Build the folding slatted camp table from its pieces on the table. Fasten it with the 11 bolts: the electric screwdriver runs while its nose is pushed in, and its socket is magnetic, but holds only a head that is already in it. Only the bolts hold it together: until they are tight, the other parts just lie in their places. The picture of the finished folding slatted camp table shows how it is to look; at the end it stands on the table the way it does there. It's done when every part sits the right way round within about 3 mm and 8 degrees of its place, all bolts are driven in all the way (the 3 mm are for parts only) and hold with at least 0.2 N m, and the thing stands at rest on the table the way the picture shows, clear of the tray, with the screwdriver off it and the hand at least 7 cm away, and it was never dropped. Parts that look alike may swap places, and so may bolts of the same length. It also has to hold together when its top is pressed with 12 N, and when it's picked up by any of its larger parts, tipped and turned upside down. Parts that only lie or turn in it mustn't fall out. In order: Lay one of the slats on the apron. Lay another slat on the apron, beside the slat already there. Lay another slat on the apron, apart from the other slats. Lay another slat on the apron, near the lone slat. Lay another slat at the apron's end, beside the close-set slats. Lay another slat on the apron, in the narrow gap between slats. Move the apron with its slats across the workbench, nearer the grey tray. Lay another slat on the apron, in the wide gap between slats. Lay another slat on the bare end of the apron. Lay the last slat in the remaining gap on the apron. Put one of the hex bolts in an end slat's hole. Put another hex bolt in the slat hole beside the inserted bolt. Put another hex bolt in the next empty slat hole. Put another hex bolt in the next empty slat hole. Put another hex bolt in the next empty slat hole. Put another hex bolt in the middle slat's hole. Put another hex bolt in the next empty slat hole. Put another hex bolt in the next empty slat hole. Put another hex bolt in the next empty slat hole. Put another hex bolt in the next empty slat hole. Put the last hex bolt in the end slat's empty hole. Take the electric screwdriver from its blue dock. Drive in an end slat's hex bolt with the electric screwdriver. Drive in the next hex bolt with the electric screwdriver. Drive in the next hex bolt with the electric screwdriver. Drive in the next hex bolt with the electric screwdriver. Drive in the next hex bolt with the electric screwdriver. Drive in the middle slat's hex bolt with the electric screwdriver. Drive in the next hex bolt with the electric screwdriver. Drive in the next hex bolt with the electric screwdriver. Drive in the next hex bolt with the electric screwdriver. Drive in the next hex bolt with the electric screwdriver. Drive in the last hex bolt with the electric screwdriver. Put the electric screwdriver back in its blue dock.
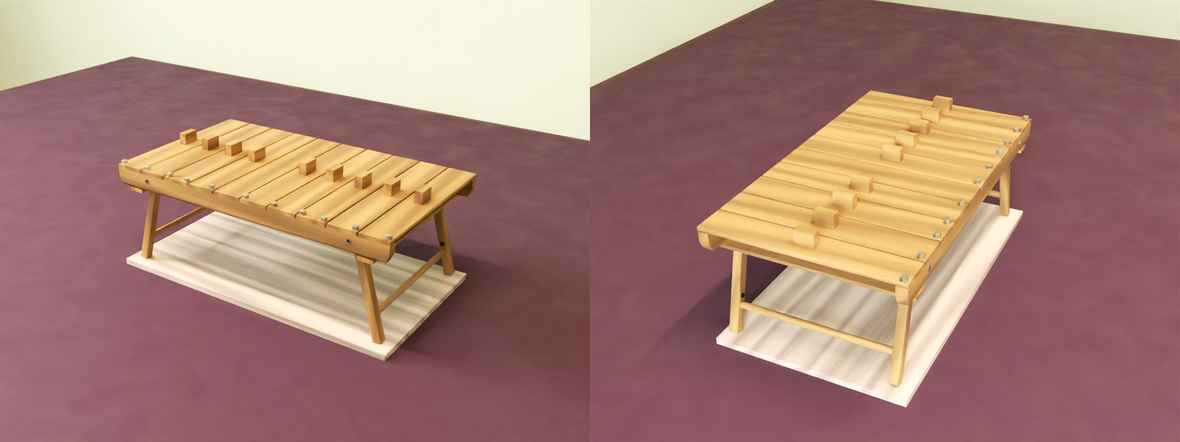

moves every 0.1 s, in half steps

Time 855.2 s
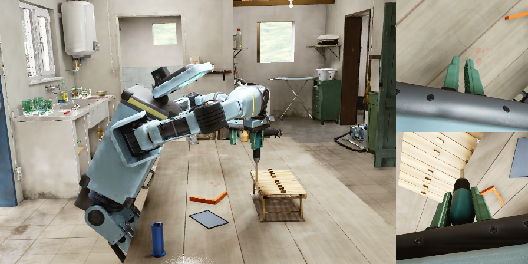C512 R558597631500599514424510435031e509553566 L542618733500594466423478440010e486569805

R500508467528500502500
R500510467528500502500
R500510469526500501500e472526453
R500512473523500502500
R499512479519500502500
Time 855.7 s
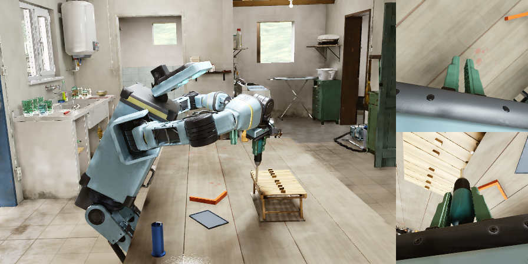C512 R558600622500593538424524440031e501561552 L543618733500594466423478440010e486567805

R498510486514500502500
R499506493508498502500
R499502497504498502500
R498498499
R499494502
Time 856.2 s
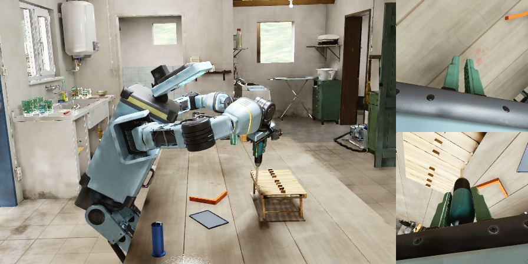C512 R558600620500590543424528441031e498564549 L543618733500594466423478440010e486568805

R498490504
R497484505497500501500
R498482508494500499500
R500482513483500498500
R499482521473500500500
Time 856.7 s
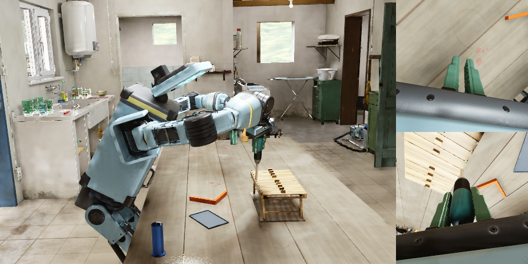C512 R557596622499594533424521438031e501560552 L542618733500594466423478440010e486568805

R498484528471500500500
R500488529471500500500
R498492528470500499500
R498494528470500499500
R497496525476500499500e518468551
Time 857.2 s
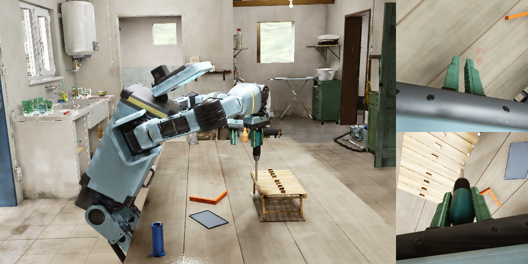C512 R557594630500600506424503435031e509551566 L543618733500594466423478440010e486567805

R498496519482500500500
R497496507489500499500
R499496502
hold
R500500500
hold
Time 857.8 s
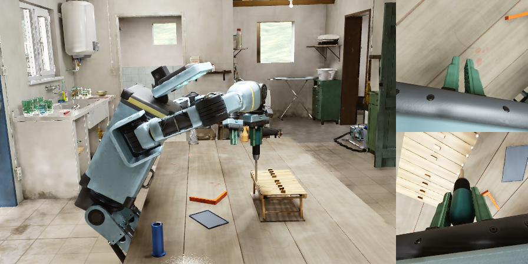C512 R557594632500600499424499435031e510548571 L542618733500594466423478440010e486568805

hold
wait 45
R501498498
R504498491
R507500486
R507504486
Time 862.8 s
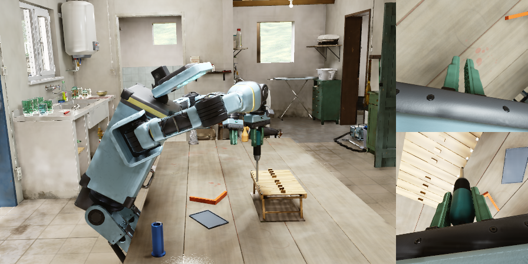C512 R558594629500600499424499435031e510548570 L542618733500594466423478440010e486568805

R507504490
R504504497
R500504500
hold
R500504500
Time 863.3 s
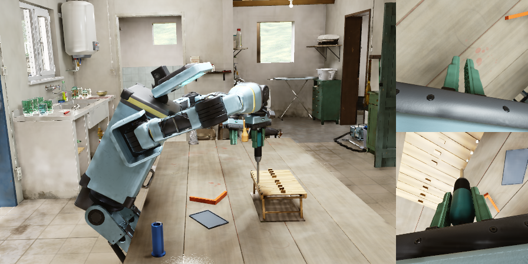C512 R558595629500600499424499435031e510549570 L542618733500594466423478440010e486568805

hold
R500506500
hold
R499506502
R499506502
R499508502
R499510502
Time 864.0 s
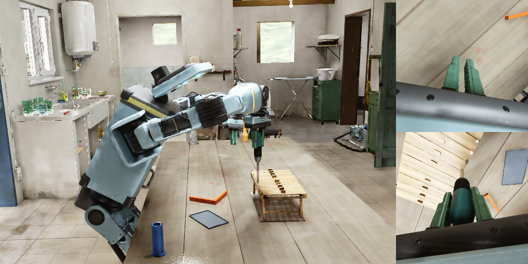C512 R558596629500600499424499435031e510549570 L542618733500594466423478440010e486568805

R499510502
R500510500
R500510500
hold
R502508501
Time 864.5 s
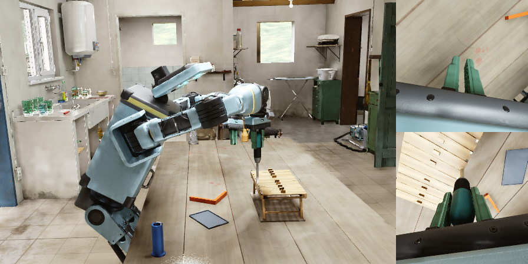C512 R558596629500600499424499435031e510550569 L542618733500594466423478440010e486568805

hold
R502510501
hold
R500508500
hold
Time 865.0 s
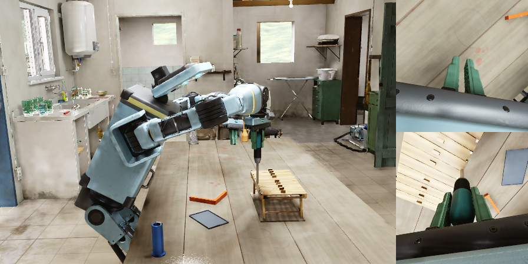C512 R558597629500600499424499435031e510550569 L542618733500594466423478440010e486568805

hold
hold
hold
hold
hold
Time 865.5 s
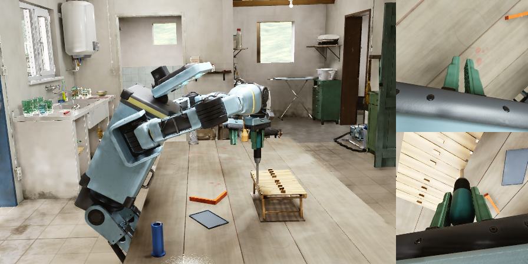C512 R558597629500600499424499435031e510550569 L542618733500594466423478440010e486568805

hold
hold
hold
R502508501
R500510500
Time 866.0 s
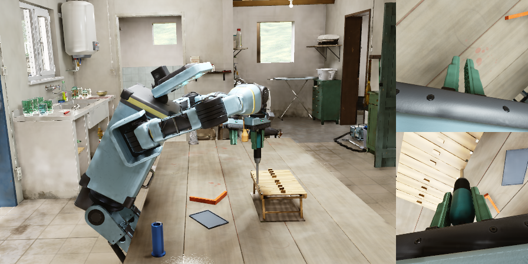C512 R558597629500600499424499435031e510550569 L542618733500594466423478440010e486568805

R500510500
hold
R503510499
hold
hold
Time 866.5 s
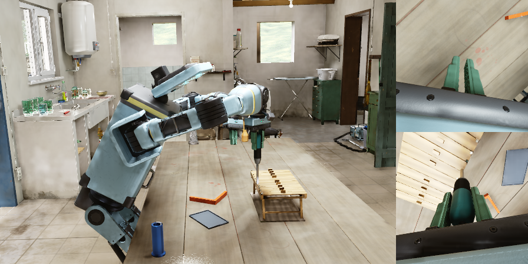C512 R558597629500600499424499435031e510550569 L542618733500594466423478440010e486568805

R500510500
hold
hold
hold
hold
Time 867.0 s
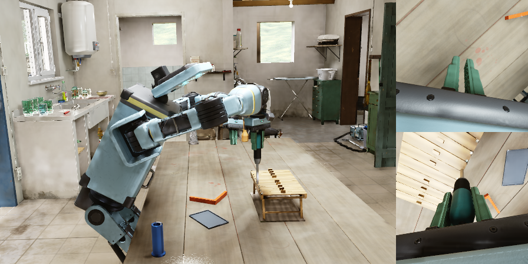C512 R558597629500600499424499435031e510550569 L542618733500594466423478440010e486568805

R503510499
hold
hold
R500510500
hold
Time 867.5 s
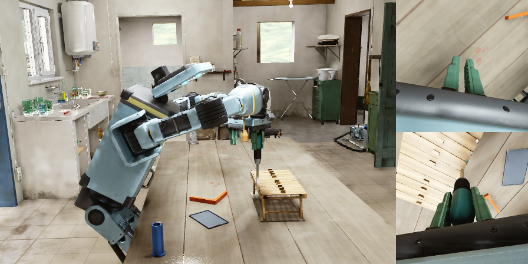C512 R558598629500600499424499435031e510550569 L542618733500594466423478440010e486568805

hold
hold
hold
hold
hold
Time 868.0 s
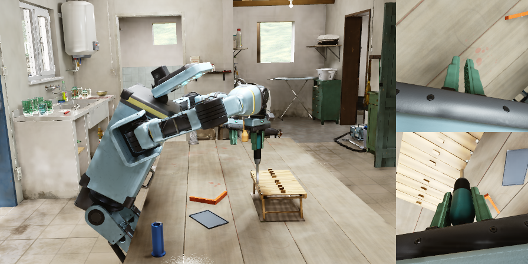C512 R558598629500600499424499435031e510550569 L542618733500594466423478440010e486568805

hold
hold
hold
hold
R501506498
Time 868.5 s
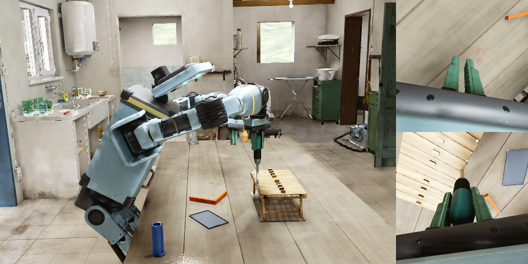C512 R558598629500600499424499435031e510550569 L542618733500594466423478440010e486568805

R500502500
hold
R502510501
R502512501
R502512501
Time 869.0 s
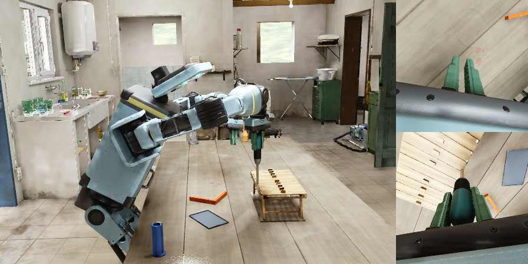C512 R558598629500600499425499434031e510550569 L542618733500594466423478440010e486568805

R500512500
hold
R501512498
hold
hold
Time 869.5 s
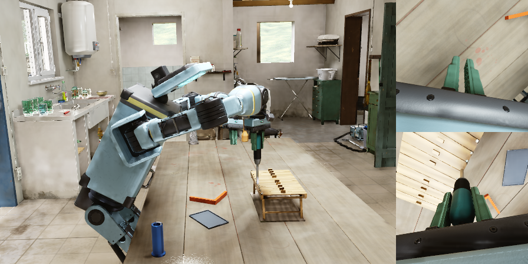C512 R558598629500600499424500435031e510550569 L542618733500594466423478440010e486568805

hold
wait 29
R500510500
R502502501
R502494501
R502498492506500501500
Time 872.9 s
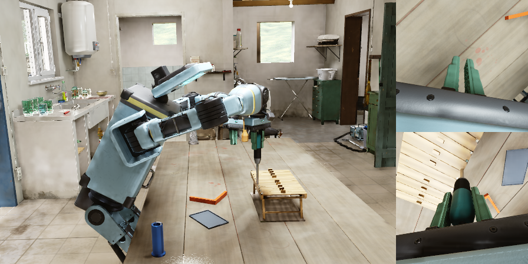C512 R558597629500600499424499435031e510550569 L542618733500594466423478440010e486568805

R500502482513500500500
R500504473520500501500
R500506467524500501500
R501508465526500501500
R500510467526500501500
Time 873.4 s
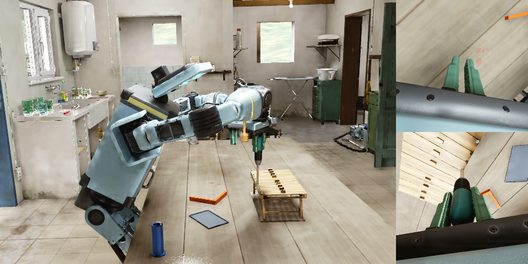C512 R558597622500599516424510435031e504556557 L542618733500594466423478440010e486568805

R500512467526500501500
R502512468526500501500
R502512472524500501500
R501512479520500501500
R502510487511500501500
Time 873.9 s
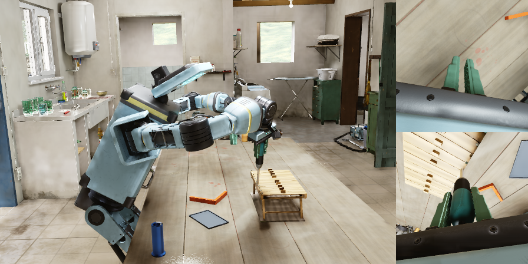C512 R558600613499592539424525440031e497564547 L542618733500594466423478440010e486568805

R500506496506500501500
R498502499
R497498501
R499494502
R499490502
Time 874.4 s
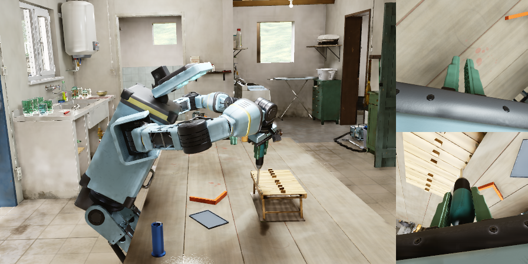C512 R558600612499591542424527441031e496565546 L542618733500594466423478440010e486568805

R500484504497500501500
R500482509491500500500
R499482515480500499500
R498482523474500499500
R498484528471500500500e525458541
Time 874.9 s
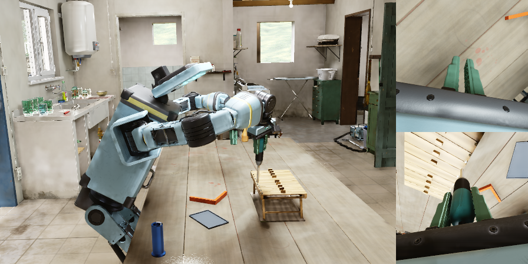C512 R558596615499595530424519438031e500559551 L542618733500594466423478440010e486568805

R498488528470500499500
R497490530470500499500
R495494529471500500500
R496498522476500499500
R498498517482500500500
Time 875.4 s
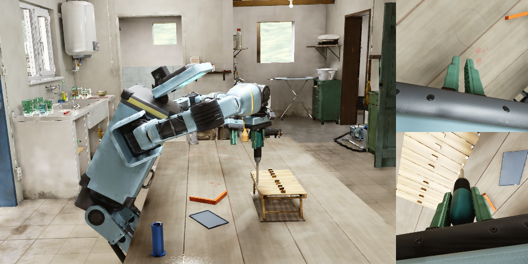C512 R557594623500600503424502435031e507550564 L542618733500594466423478440010e486568805

hold
hold
hold
hold
R499498502
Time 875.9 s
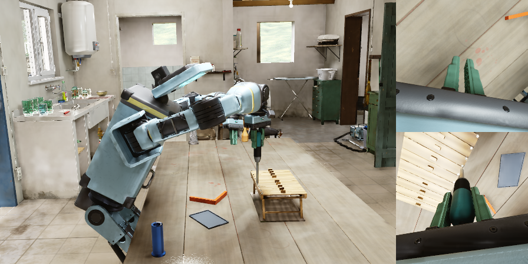C512 R557594624499600499424499435031e508549566 L542618733500594466423478440010e486568805

hold
hold
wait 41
R501498498
R503498493
R505500489
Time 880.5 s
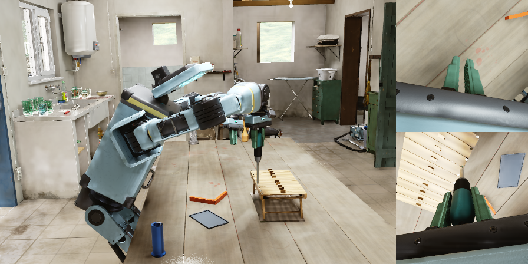C512 R558594623499600499424499435031e508550566 L542618733500594466423478440010e486568805

R504502491
R503504495
R501504498
R500504500
R500504500
hold
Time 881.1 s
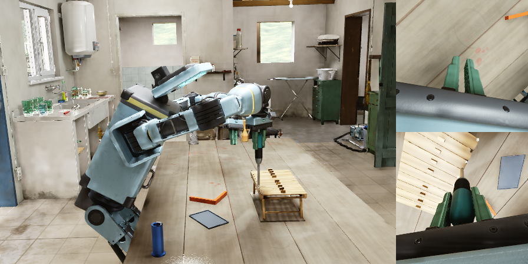C512 R558595622499600499424499435031e508550565 L542618733500594466423478440010e486568805

R500504500
R500506500
hold
R499506497
hold
R499508497
hold
R501510498
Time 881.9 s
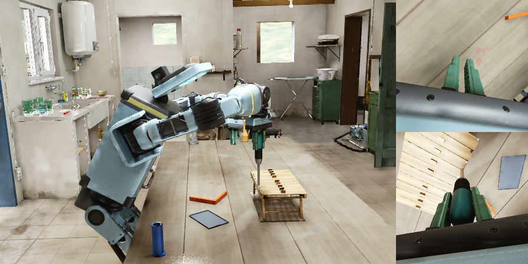C512 R558596622500600500424500435031e507551564 L542618733500594466423478440010e486568805

hold
R498510499
hold
R497510501
hold
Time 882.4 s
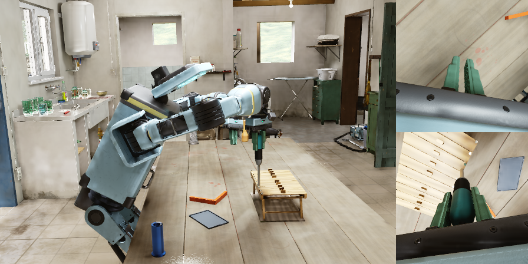C512 R558596621499600498424498435031e508551565 L542618733500594466423478440010e486568805

hold
R501510498
R501508498500500500500
R500508500
hold
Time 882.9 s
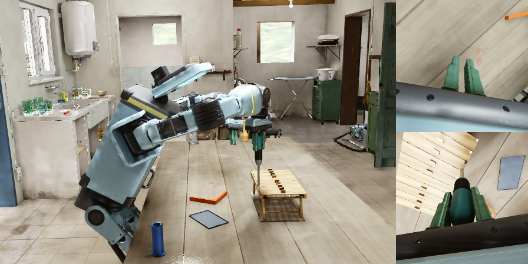C512 R558596621499600499424499435031e508551564 L542618733500594466423478440010e486568805

hold
R501508498
hold
hold
hold
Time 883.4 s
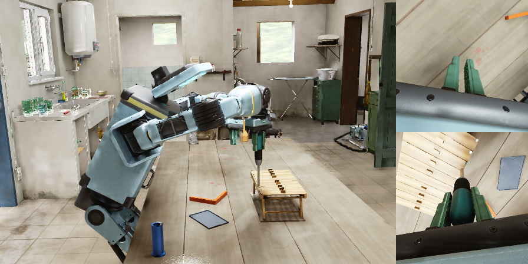C512 R558597621500600499424499435031e507551564 L542618733500594466423478440010e486568805

hold
hold
hold
R500510500
hold
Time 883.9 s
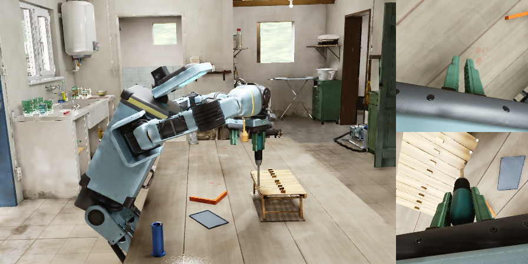C512 R558597621500600499424499435031e507551564 L542618733500594466423478440010e486568805

hold
hold
hold
R501510498
hold
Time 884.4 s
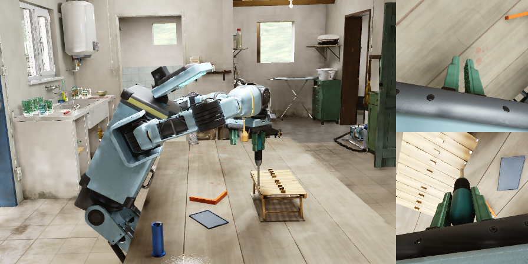C512 R558597621500600499424499435031e507551564 L542618733500594466423478440010e486568805

hold
hold
R501510498
hold
hold
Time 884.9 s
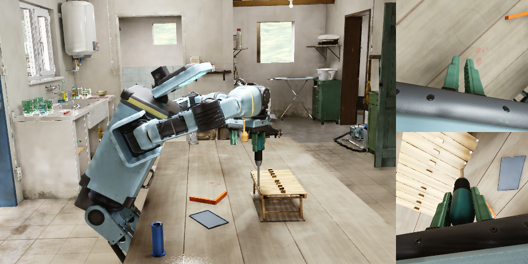C512 R558597621500600499424499435031e507551564 L542618733500594466423478440010e486568805

hold
hold
R501510498
hold
hold
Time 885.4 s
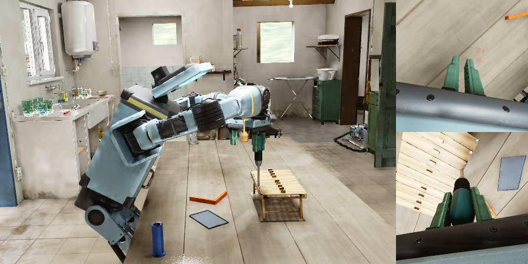C512 R558597621500600499424499435031e507552564 L542618733500594466423478440010e486568805

hold
hold
R503510499
hold
hold
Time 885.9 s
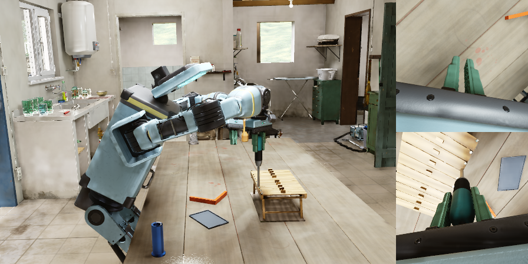C512 R558598621499600499424499435031e508552564 L542618733500594466423478440010e486568805

hold
hold
R501510498
hold
hold
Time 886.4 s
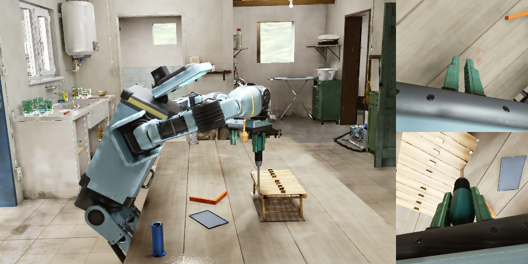C512 R558598621500600499424499435031e508552564 L542618733500594466423478440010e486568805

hold
hold
R501506498
R501500498
R501502498
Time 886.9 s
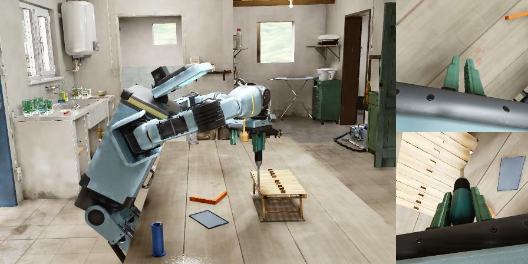C512 R558597621500600499425499434031e507552564 L542618733500594466423478440010e486568805

R501510498
R501512498
R501510498
R501512498
hold
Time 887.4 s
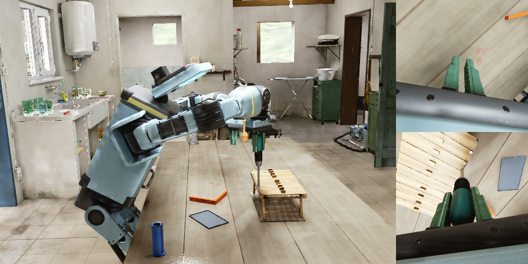C512 R558598621500600499424499435031e507552564 L542618733500594466423478440010e486568805

R501512498
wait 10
R501510498
R502502501
R500496500502500501500
R499498493506500501500
R500502482513500500500
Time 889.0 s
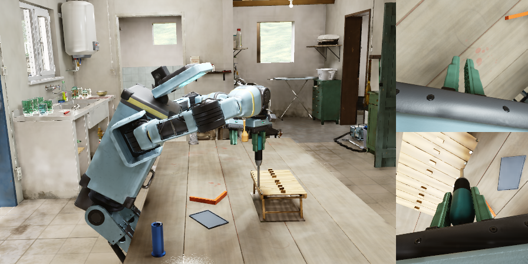C512 R558597621500600501424500435031e507552563 L542618733500594466423478440010e486568805

R502506472522500500500
R502506468526500501500
R502508468527500500500
R500510467527500500500
R500510467527502500500
